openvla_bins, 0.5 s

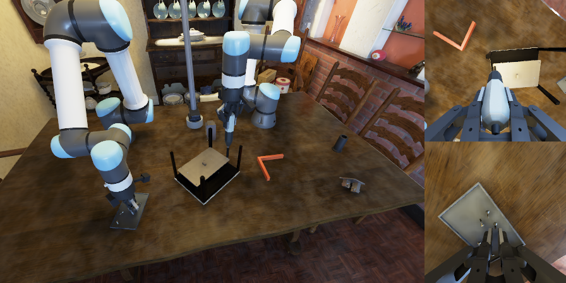R -298 246 708, -2 76 64, 76 43 -49, 9. L 68 -77 727, 0 76 65, -75 43 -51, 32. Camera 1446, 0 -76 -66

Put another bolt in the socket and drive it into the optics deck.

128 133 133 128 128 128 30 128 132 131 128 128 128 67
